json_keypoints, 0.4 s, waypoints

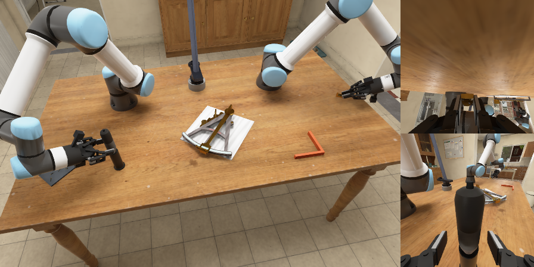R 508 -442 901, -47 81 -35, 86 50 0, 68. L 306 745 813, -38 -74 -55, 90 -43 -4, 21. Camera 1204 -165 1625, -69 10 -72, 17 98 -3
{"right": {"points": [564.9, -538.9, 943.3, 470.2, -464.0, 901.4, 546.2, -419.6, 901.5]}, "left": {"points": [351.5, 834.1, 878.6, 324.0, 736.0, 812.0, 287.5, 753.7, 813.5]}}

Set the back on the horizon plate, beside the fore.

{"right": {"points": [564.9, -538.9, 943.2, 470.2, -463.9, 901.3, 546.2, -419.5, 901.4]}, "left": {"points": [403.0, 651.6, 927.6, 345.8, 601.1, 834.4, 331.8, 615.1, 837.5]}}
